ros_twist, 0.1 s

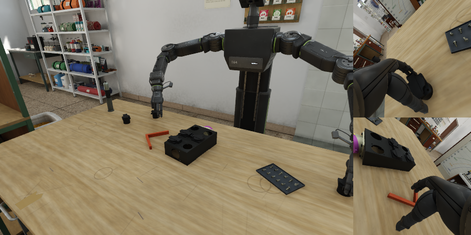R 531 -320 118, 0 1 -100, 82 57 0, 78, tips 12 -6 104, 20 85 105, 5 85 105, -8 34 55, -18 33 50. L 571 532 45, 0 0 -100, -100 -4 0, 78, tips 12 6 104, 20 -85 105, 6 -85 105, -9 -34 55, -17 -33 50. Base. Camera 1347 387 577, -73 -54 -42, -57 82 -5

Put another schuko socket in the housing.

right_twist: {linear: {x: 0.000, y: 0.000, z: 0.000}, angular: {x: 0.00, y: 0.00, z: 0.00}}
right_gripper: {position: 0.078}
right_thumb: {thumb_x: 0.000, thumb_y: 0.000, thumb_z: 0.000}
right_index: {index_x: 0.000, index_y: 0.000, index_z: 0.000}
right_middle: {middle_x: 0.000, middle_y: 0.000, middle_z: 0.000}
right_ring: {ring_x: 0.000, ring_y: 0.000, ring_z: 0.000}
right_little: {little_x: 0.000, little_y: 0.000, little_z: 0.000}
left_twist: {linear: {x: 0.000, y: 0.000, z: 0.000}, angular: {x: 0.00, y: 0.00, z: 0.00}}
left_gripper: {position: 0.070}
left_thumb: {thumb_x: 0.000, thumb_y: -0.040, thumb_z: 0.000}
left_index: {index_x: 0.000, index_y: 0.040, index_z: 0.000}
left_middle: {middle_x: 0.000, middle_y: 0.040, middle_z: 0.000}
left_ring: {ring_x: 0.000, ring_y: 0.000, ring_z: 0.000}
left_little: {little_x: 0.000, little_y: 0.000, little_z: 0.000}
cmd_vel: {linear: {x: 0.000, y: 0.000}, angular: {z: 0.00}}
